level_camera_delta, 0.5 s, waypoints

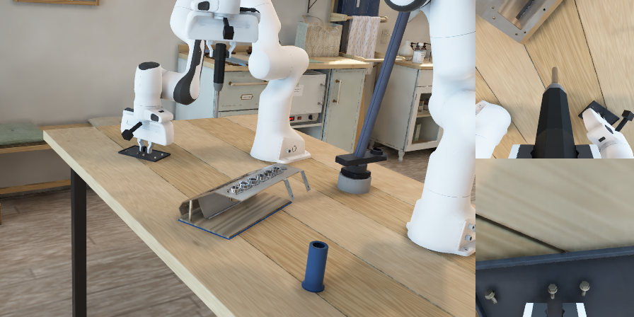R -262 570 1768, 0 100 0, -85 0 52, 10. L -31 201 1535, 0 100 1, -98 1 -20, 28. Camera 595, 3 31 95, 100 -8 0

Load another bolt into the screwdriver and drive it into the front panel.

R501503499500499500500 L500499500500500500472
